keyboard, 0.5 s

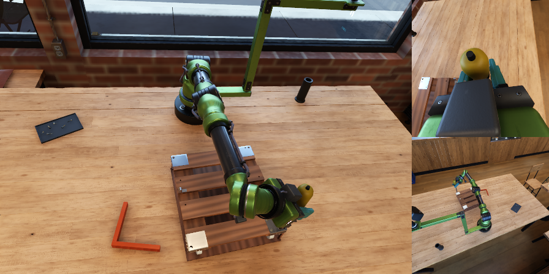R 275 565 311, 76 57 30, 37 0 -93, 40. Camera 778, 6 74 67, 100 -8 0

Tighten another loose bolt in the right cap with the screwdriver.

> d1 f7 w1 x16
